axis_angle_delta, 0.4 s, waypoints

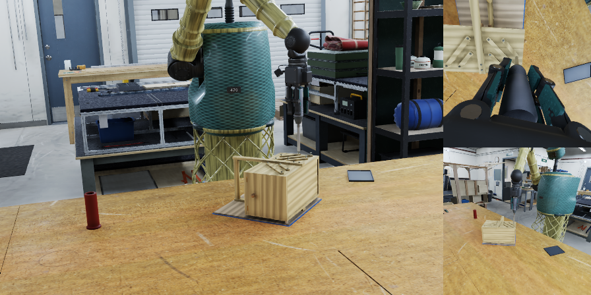R 681 198 327, 0 0 -100, -69 72 0, 32. Base. Camera 2517 -99 626, -97 1 -22, 3 100 -5

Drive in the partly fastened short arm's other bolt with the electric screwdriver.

position: -0.1 -0.1 -0.1; rotation: 0.85 0.52 0.03 0.1; gripper: 2.3
